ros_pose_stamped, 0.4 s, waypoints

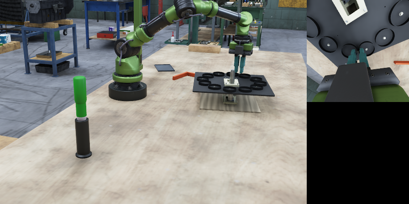R 460 182 114, 0 0 -100, -99 14 0, 13. Camera 563 -1418 504, -28 90 -33, 95 30 1
pose: {position: {x: 0.4604, y: 0.1818, z: 0.1144}, orientation: {x: 0.655, y: -0.756, z: -0.002, w: 0.002}}
gripper: {position: 0.0131}

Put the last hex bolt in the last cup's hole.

pose: {position: {x: 0.4607, y: 0.1820, z: 0.1089}, orientation: {x: 0.655, y: -0.756, z: -0.002, w: 0.002}}
